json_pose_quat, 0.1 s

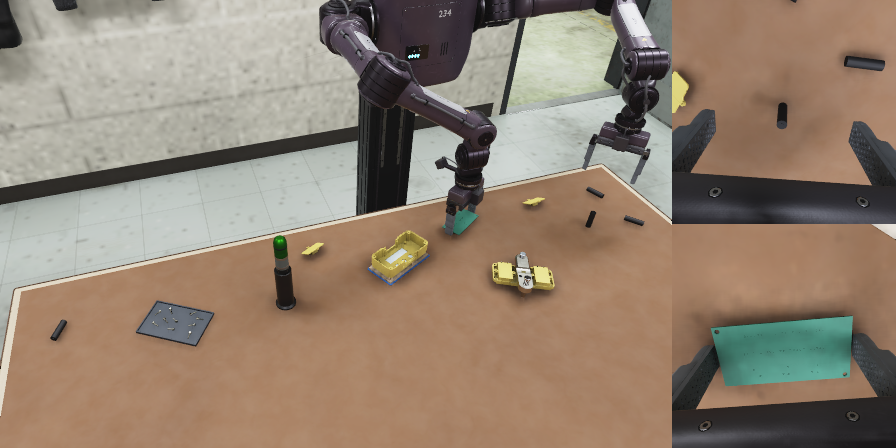R 392 23 776, 1 0 -100, -53 85 0, 110. L 472 398 905, 8 -11 -99, 77 64 -1, 110. Base. Camera 1374 -643 1736, -73 23 -65, 30 95 -1
{"right": {"position": [0.392, 0.023, 0.776], "rotation": [0.003, -0.274, 0.962, 0.000], "gripper": 0.110}, "left": {"position": [0.472, 0.398, 0.905], "rotation": [0.062, 0.422, 0.904, -0.034], "gripper": 0.110}, "base": [0.000, 0.000, 0.000]}

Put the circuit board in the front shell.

{"right": {"position": [0.393, 0.023, 0.776], "rotation": [0.004, -0.274, 0.962, 0.001], "gripper": 0.070}}
